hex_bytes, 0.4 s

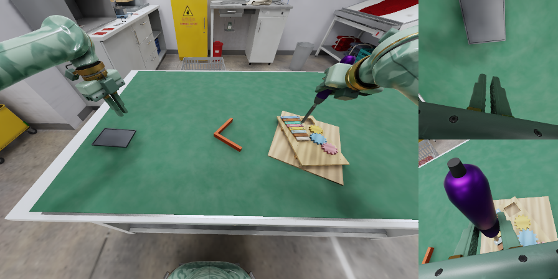R 367 233 401, 18 68 71, 95 6 -29, 30. L -308 309 391, 14 99 -6, 41 0 91, 9. Base. Head 0 50. Camera 454, 0 76 65, 100 0 0

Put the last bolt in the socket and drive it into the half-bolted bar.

77290691A80987B72AFEE800800800800800800EA1800800800800800
